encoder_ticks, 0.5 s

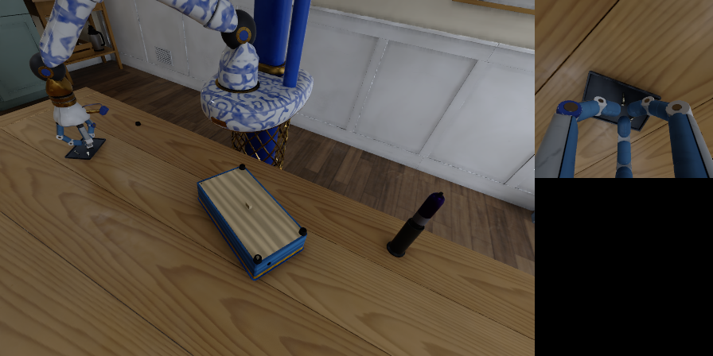R joints 39 58 0 85 0 37 -59, 475 -329 25, 0 0 -100, 94 34 0, 12, tips 0 -14 133, 12 7 133, -12 7 132. Torso joints 562. Base. Camera 816 497 577, -67 -30 -68, -48 87 9
2489,2706,2051,3012,2046,2475,1382,12,0,-14,133,12,7,133,-12,7,132,562,0,0,2048

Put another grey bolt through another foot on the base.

2492,2724,2053,3002,2044,2466,1377,12,0,-14,133,12,7,132,-12,7,132,562,0,0,2048
